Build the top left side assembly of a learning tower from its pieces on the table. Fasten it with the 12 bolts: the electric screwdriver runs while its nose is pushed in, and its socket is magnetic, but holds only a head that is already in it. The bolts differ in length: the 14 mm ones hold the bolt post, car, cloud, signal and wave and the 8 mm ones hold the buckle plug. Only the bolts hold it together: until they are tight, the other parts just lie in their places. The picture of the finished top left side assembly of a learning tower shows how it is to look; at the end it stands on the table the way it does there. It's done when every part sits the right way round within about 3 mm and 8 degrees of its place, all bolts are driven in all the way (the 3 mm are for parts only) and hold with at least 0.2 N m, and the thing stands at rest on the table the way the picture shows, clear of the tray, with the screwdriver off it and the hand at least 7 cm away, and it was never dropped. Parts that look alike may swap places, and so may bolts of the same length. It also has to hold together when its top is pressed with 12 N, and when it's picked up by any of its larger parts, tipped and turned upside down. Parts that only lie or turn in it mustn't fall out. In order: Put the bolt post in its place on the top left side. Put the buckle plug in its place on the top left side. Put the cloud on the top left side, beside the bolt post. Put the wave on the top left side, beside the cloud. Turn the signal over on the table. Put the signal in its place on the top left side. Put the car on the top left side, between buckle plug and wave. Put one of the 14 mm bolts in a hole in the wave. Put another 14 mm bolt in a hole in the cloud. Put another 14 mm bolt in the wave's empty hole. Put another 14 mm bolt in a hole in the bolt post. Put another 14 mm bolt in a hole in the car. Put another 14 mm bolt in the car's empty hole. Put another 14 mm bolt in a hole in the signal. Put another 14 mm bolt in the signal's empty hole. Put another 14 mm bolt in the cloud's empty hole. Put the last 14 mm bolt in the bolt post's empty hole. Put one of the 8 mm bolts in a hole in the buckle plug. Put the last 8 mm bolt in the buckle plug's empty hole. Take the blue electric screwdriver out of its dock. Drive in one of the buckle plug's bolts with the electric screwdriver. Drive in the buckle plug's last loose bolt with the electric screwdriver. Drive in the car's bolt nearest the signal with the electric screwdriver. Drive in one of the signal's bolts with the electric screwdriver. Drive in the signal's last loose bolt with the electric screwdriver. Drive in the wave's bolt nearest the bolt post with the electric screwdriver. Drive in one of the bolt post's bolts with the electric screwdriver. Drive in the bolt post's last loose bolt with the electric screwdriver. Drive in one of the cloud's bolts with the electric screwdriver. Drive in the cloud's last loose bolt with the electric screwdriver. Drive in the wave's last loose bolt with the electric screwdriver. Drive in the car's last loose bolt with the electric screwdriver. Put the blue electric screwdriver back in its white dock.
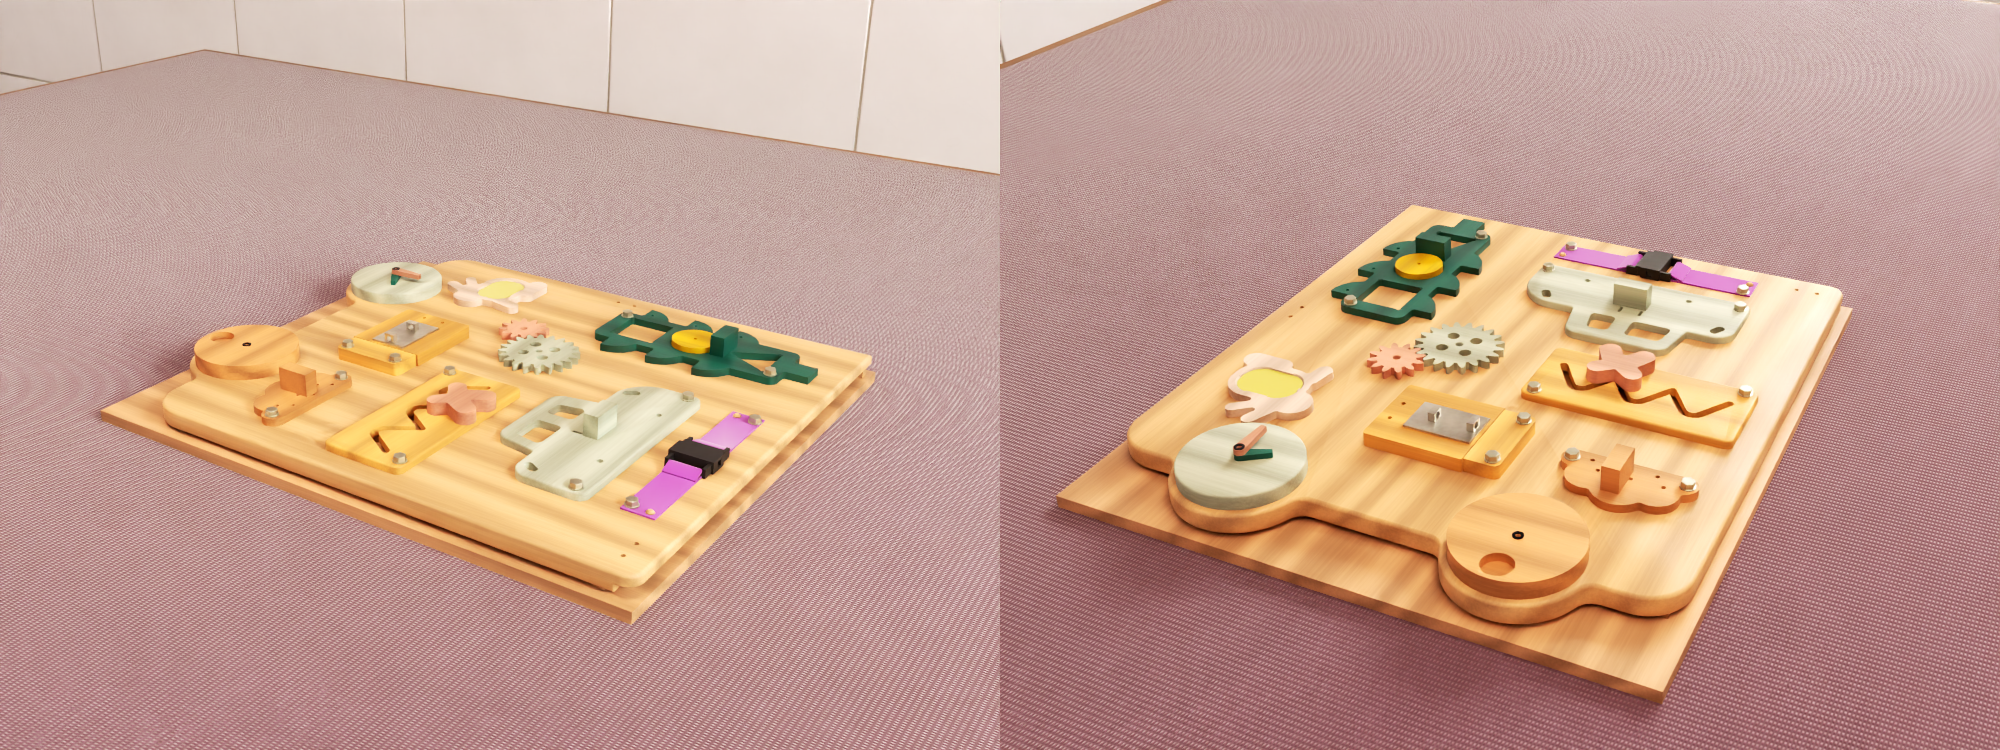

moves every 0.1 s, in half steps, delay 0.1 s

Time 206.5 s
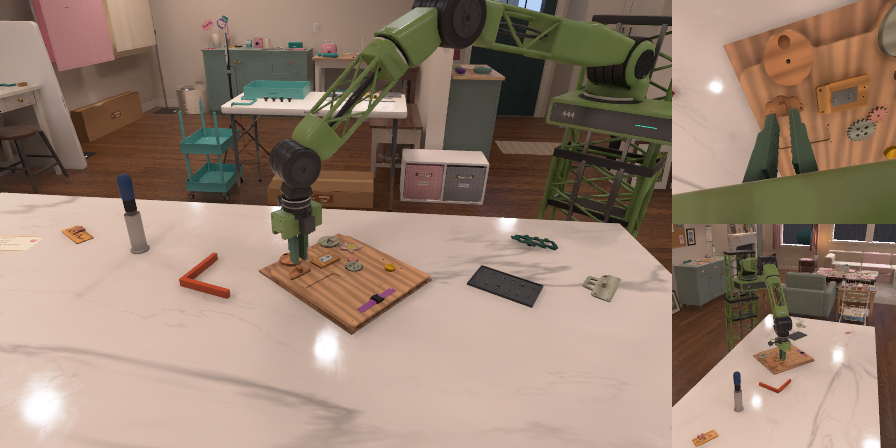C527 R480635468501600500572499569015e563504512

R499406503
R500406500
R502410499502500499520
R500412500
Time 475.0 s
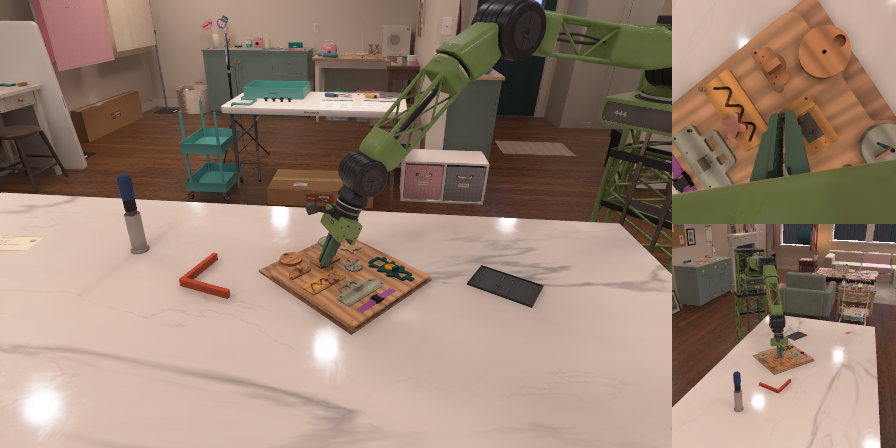C527 R493645474462591484461500592006e599514520

hold
hold
hold
hold
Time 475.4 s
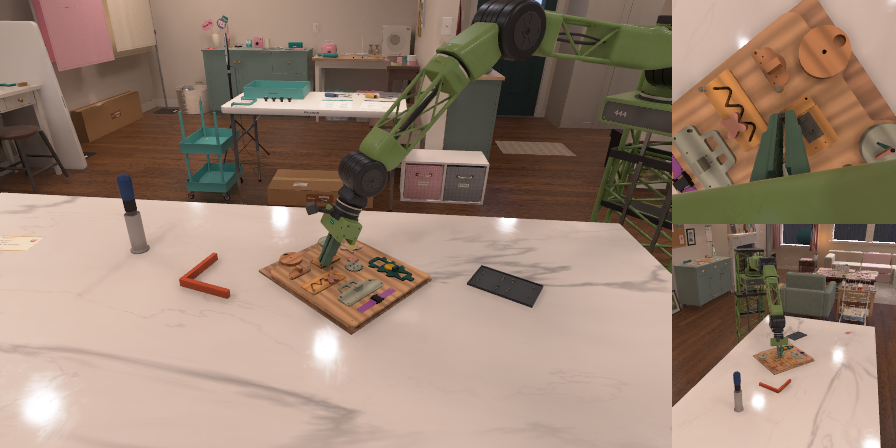C527 R493645474462591484461500592006e599514520

hold
hold
hold
hold
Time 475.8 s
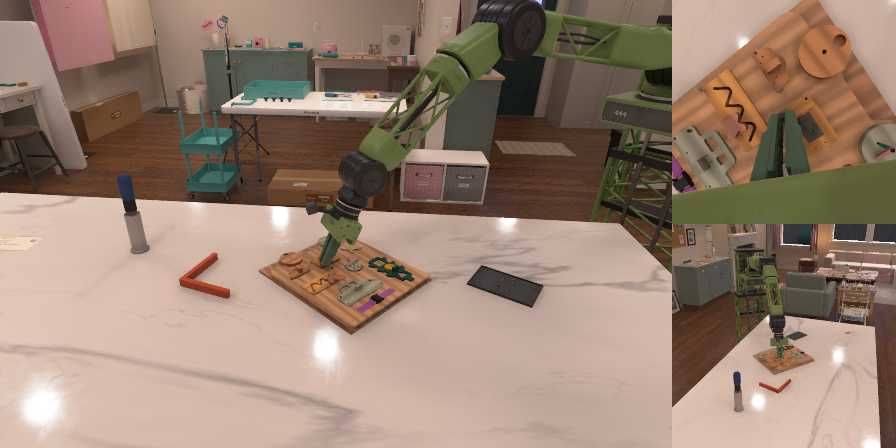C527 R493645474462591484461500592006e599514520

hold
hold
hold
hold
